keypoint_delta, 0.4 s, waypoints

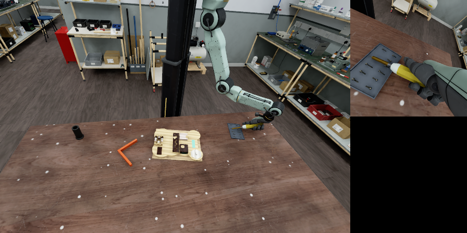R 637 822 752, -9 91 -40, 12 41 91, 0, tips 80 115 95, 29 41 86, 7 39 70, -16 37 60. Base. Camera 1592, 6 68 73, 100 -9 0

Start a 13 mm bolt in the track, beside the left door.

R511490499501501502501501502t499499501i500500497m500503499r500505499
